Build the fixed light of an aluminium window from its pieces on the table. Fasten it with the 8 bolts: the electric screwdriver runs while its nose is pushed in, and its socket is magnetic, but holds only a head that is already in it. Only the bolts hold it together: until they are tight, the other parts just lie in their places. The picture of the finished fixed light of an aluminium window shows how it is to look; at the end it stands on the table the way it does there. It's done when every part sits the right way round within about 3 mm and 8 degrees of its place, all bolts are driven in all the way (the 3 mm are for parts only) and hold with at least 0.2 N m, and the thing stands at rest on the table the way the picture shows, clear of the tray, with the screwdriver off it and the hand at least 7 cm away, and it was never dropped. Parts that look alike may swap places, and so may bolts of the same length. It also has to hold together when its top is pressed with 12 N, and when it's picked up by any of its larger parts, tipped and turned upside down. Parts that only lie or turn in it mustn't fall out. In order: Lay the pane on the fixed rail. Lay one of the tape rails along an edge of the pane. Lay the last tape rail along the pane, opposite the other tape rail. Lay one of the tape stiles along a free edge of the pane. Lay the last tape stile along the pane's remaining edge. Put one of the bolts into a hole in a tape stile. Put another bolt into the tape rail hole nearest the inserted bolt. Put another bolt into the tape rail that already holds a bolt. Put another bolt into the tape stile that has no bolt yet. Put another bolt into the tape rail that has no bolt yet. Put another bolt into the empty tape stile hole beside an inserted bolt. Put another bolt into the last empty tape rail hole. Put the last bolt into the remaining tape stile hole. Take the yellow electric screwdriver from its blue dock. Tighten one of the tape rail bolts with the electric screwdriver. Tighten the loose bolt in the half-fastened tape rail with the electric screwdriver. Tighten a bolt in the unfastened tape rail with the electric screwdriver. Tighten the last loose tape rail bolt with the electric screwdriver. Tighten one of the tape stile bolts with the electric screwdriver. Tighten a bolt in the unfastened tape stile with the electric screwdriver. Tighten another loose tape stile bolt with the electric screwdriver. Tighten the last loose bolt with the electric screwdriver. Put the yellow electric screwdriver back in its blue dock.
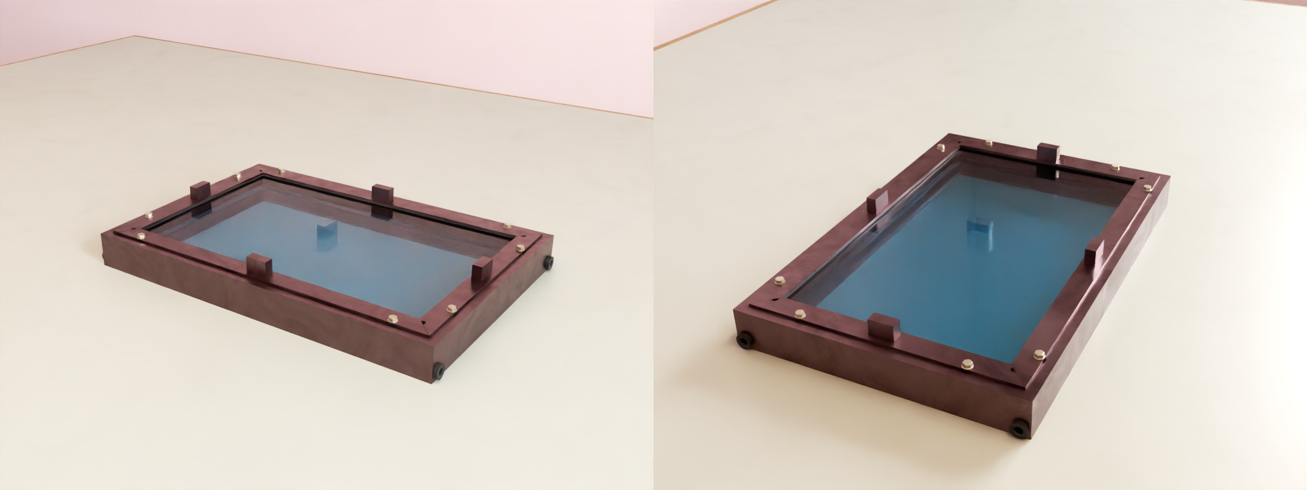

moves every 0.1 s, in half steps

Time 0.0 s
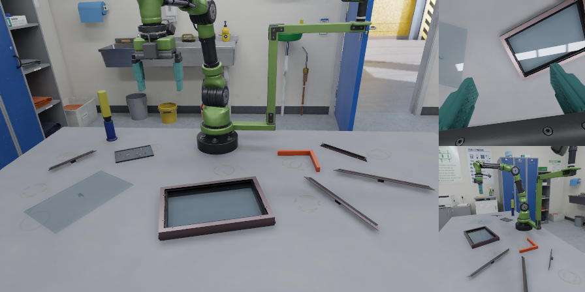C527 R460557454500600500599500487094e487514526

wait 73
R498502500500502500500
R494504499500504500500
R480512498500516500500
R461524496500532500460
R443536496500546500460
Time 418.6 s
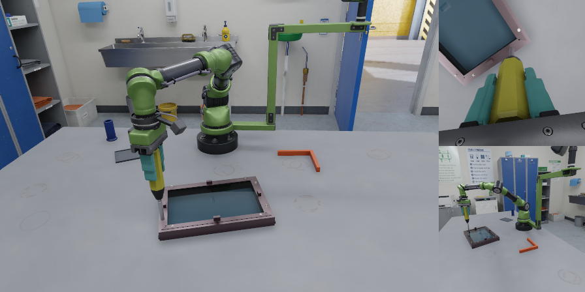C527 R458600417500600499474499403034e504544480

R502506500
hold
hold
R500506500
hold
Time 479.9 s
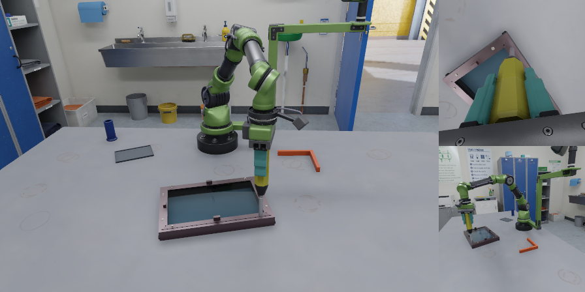C527 R524601419500600500474500403034e516532496

hold
hold
hold
hold
hold
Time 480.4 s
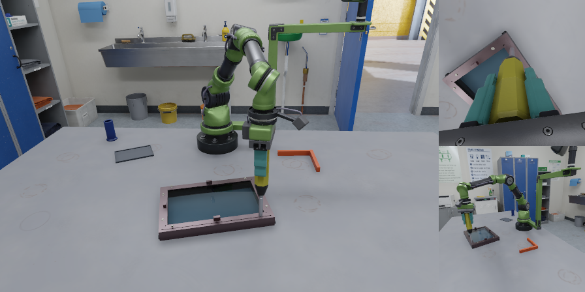C527 R524601419500600500474500403034e516532496

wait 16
R500504500
R502494500
R500482500
R492470497
R479456496
R457470493
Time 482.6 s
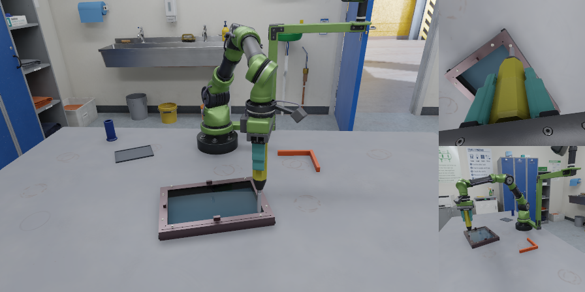C527 R522595418500600500474500403034e515531496

R434486489
R416492488
R404494489
R398494488
R396492488
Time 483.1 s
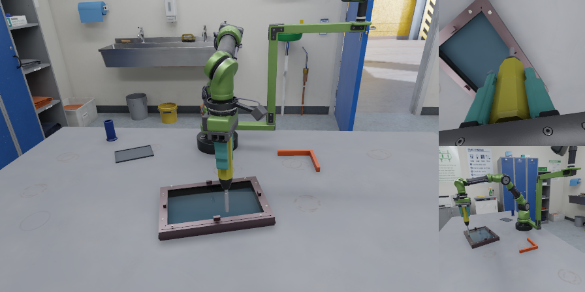C527 R502593416500600500474500403034e506531493

R395494484
R397498482
R403496483
R410494486
R424502489
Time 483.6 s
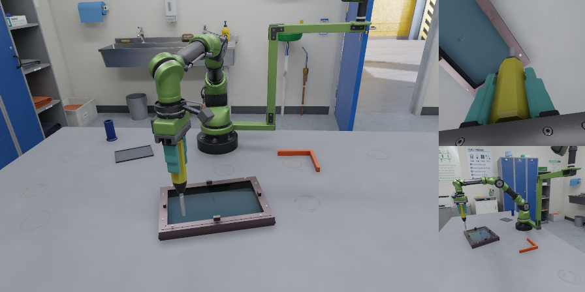C527 R471592411500600500474500403034e494536486

R445510490
R469514494
R487512495
R496508498
hold
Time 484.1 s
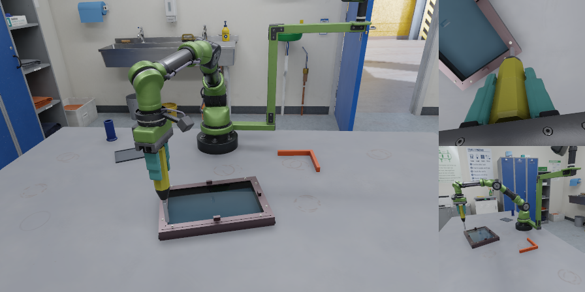C527 R463596410500600500474500403034e489539483

hold
hold
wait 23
R504498500
R510500499
R514502498
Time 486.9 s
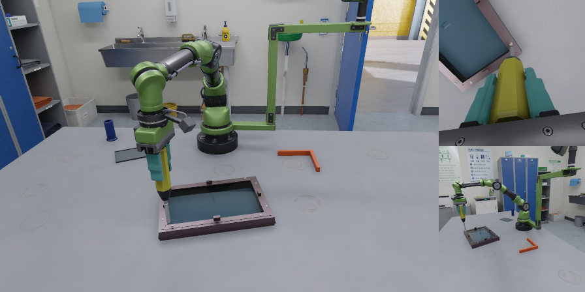C527 R464596410500600500474500403034e490539483

R514504498
R510504497
R504502498
R500502500
R500502500
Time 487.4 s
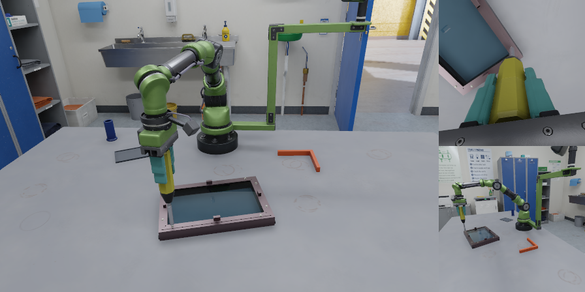C527 R466597409500600500474500403034e491539483

R500502500
R500504500
hold
R502500502
hold
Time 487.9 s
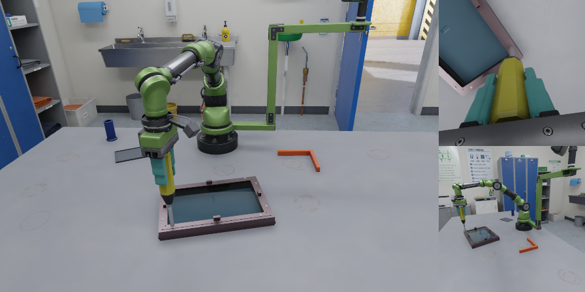C527 R466599409500600500474500403034e491539483

R500500500
R500500500
hold
hold
hold
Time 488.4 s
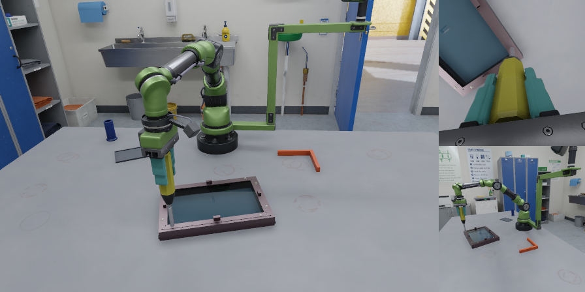C527 R466599409500600500474500403034e491539483

hold
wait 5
R500502500
R498506500
R498508500
R500510500
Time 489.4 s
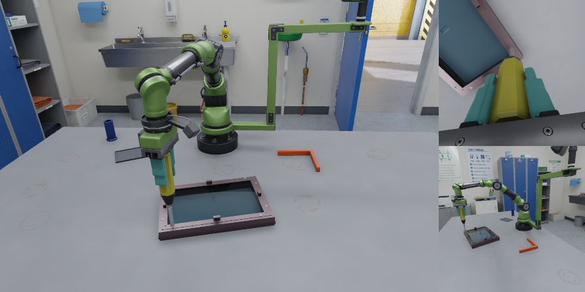C527 R466599409500600499474500403034e491539483

R500510500
hold
hold
R500508500
R500506498
